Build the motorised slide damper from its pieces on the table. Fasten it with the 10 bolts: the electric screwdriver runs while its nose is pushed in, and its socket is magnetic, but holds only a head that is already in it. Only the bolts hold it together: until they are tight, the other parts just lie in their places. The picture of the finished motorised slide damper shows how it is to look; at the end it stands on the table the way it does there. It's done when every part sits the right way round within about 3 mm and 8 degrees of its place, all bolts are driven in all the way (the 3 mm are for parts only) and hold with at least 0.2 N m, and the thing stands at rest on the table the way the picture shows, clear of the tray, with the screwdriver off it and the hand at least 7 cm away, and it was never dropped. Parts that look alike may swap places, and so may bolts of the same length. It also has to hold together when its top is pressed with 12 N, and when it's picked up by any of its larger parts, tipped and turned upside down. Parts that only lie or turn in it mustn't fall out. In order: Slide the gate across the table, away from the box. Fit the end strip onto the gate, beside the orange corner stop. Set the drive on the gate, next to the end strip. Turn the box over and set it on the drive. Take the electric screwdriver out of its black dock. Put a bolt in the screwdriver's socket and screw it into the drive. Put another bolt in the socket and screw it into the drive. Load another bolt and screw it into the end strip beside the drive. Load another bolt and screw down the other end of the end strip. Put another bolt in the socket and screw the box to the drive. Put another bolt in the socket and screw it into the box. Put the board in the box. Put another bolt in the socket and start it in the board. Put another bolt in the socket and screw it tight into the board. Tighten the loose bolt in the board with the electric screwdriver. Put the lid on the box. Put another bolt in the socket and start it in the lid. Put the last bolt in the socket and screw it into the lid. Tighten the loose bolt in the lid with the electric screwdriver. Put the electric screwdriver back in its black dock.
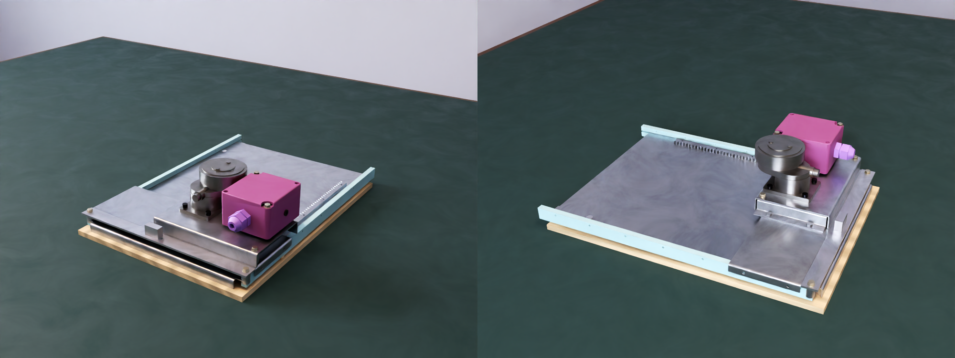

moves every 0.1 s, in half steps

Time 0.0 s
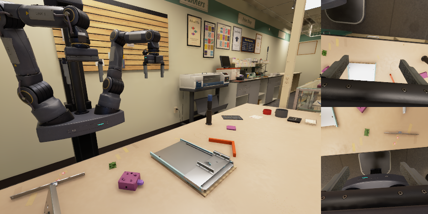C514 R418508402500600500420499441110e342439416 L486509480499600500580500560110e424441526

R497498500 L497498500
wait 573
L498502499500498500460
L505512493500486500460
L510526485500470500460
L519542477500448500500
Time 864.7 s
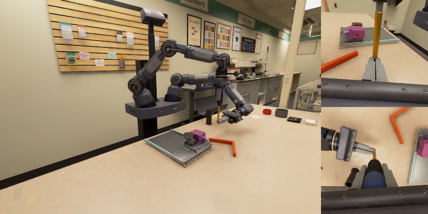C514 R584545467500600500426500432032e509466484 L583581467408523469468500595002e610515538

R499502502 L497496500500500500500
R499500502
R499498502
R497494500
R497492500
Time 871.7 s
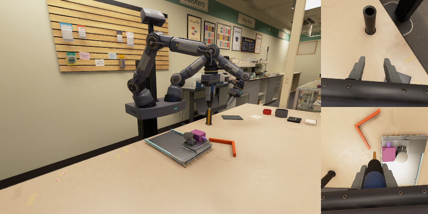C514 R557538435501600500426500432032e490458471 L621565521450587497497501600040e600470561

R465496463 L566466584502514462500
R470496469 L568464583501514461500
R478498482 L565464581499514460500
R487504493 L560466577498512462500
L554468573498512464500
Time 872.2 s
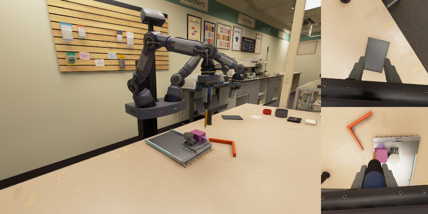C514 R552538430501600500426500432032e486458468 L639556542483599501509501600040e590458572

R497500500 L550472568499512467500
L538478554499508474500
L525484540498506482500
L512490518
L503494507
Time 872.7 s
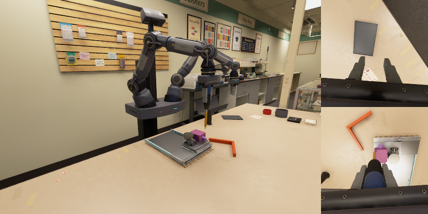C514 R552538430500600500426500432032e486458468 L647552552500600500515500599040e584453578

hold
hold
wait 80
R496506499
R494520501
R494524501
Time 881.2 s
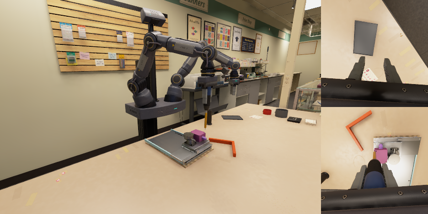C514 R552541430500600500426500432032e487458468 L647552552500600500515500599040e585453578

R496516499
R496508499
R496504499
R497502500
R497502500
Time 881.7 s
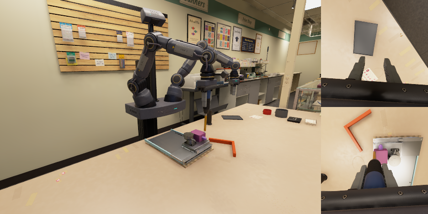C514 R551544429501600500426500432032e487459467 L647552552500600500515500599040e585453578

R497502500
hold
hold
R497496500
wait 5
R497498498
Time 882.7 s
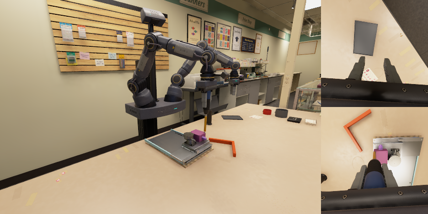C514 R551544429501600500426500432032e487459467 L647552552500600500515500599040e585453578

R497500498
R497502498
hold
R497500500
hold
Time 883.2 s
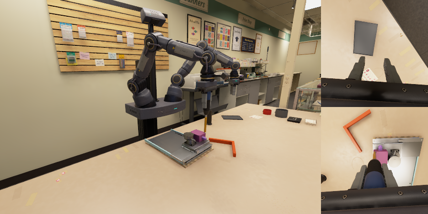C514 R551545429500600500426500432032e487459467 L647552552500600500515500599040e585453578

hold
R499498502
hold
R498498503
hold
hold
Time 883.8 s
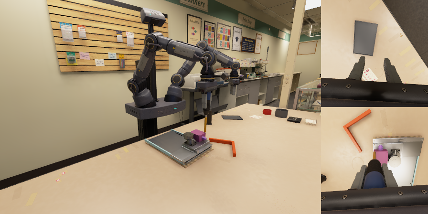C514 R551546429500600500426500432032e487459467 L647552552500600500515500599040e585453578

R497498500
hold
hold
hold
hold
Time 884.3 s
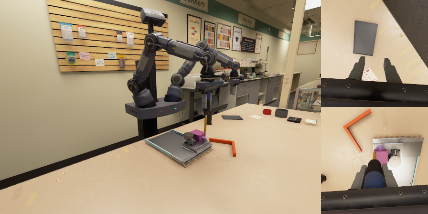C514 R551546429500600500426500432032e487459467 L647552552500600500515500599040e585453578

hold
R497504500
R497506500
R497510500
hold
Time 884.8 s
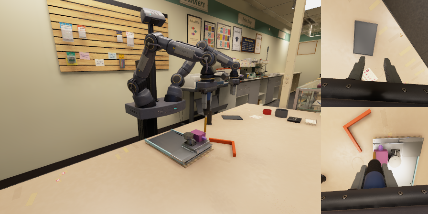C514 R551546429500600500426500432032e488460467 L647552552500600500515500599040e585453578

R497508500
R497508500
hold
R497508500
R497510500
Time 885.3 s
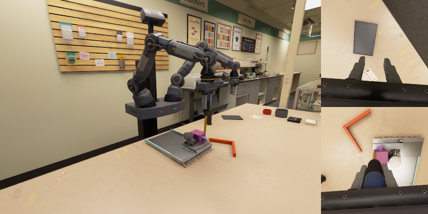C514 R551547429500600500426500432032e488460466 L647552552500600500515500599040e585453578

hold
hold
hold
hold
R497510500
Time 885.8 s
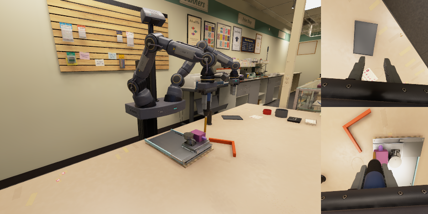C514 R551547429500600500426500432032e488460466 L647552552500600500515500599040e585453578

hold
hold
hold
hold
hold
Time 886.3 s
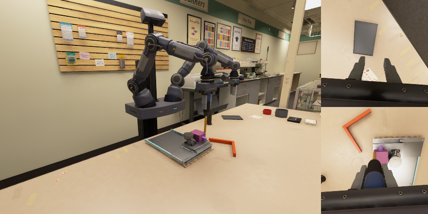C514 R551547429500600500426500432032e488460466 L647552552500600500515500599040e585453578

hold
hold
R497510500
hold
hold
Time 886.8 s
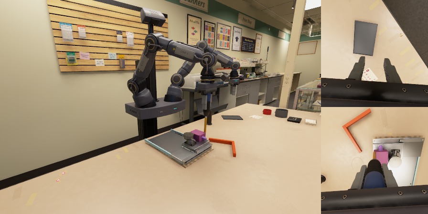C514 R551547429500600500426500432032e488460466 L647552552500600500515500599040e585453578

hold
hold
hold
R497510500
hold
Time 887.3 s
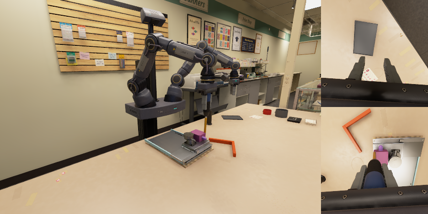C514 R551547429500600500426500432032e488460466 L647552552500600500515500599040e585453578

hold
hold
hold
hold
R497510500
